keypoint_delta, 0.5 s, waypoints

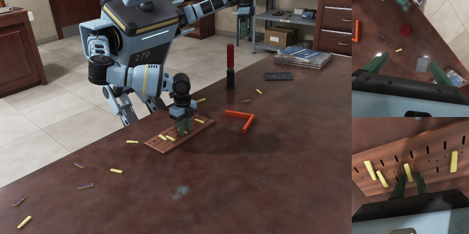R -22 707 1167, 0 100 0, 73 0 68, 28. L 300 438 1616, -1 100 0, 29 0 96, 110. Base. Camera 731, -4 48 88, 100 8 0

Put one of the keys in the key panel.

R500484500504500503497500497 B500500500
